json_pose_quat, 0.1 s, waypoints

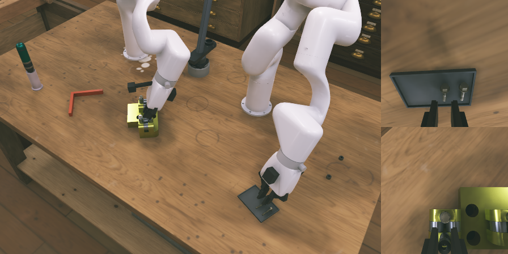R 426 70 114, 28 -32 -90, -75 -66 1, 15. L 465 565 58, 31 -14 -94, 42 91 0, 16. Camera 1063 694 947, -57 -39 -72, -57 82 1
{"right": {"position": [0.426, 0.070, 0.114], "rotation": [0.093, 0.890, -0.401, 0.198], "gripper": 0.015}, "left": {"position": [0.465, 0.565, 0.058], "rotation": [0.167, 0.210, 0.963, -0.037], "gripper": 0.016}}

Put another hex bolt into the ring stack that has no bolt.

{"right": {"position": [0.426, 0.069, 0.103], "rotation": [0.096, 0.889, -0.403, 0.193], "gripper": 0.008}, "left": {"position": [0.464, 0.565, 0.042], "rotation": [0.166, 0.214, 0.962, -0.036]}}
